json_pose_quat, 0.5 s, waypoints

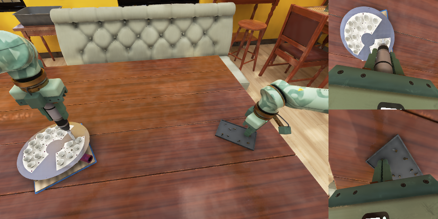R 508 -400 776, 5 2 -100, -46 89 0, 2. L 555 271 931, 1 0 -100, 1 -100 0, 32. Base. Head -8 46. Camera 176 -11 1302, 69 -10 -71, -14 -99 0
{"right": {"position": [0.508, -0.400, 0.776], "rotation": [0.026, -0.235, 0.972, 0.005], "gripper": 0.002}, "left": {"position": [0.555, 0.271, 0.931], "rotation": [0.001, -1.000, -0.003, -0.004], "gripper": 0.032}, "base": [0.000, 0.000, 0.000], "head": [-0.140, 0.796]}

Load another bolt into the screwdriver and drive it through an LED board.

{"right": {"position": [0.509, -0.400, 0.775], "gripper": 0.000}, "left": {"position": [0.556, 0.272, 0.927], "rotation": [0.000, -1.000, -0.003, -0.003], "gripper": 0.022}}
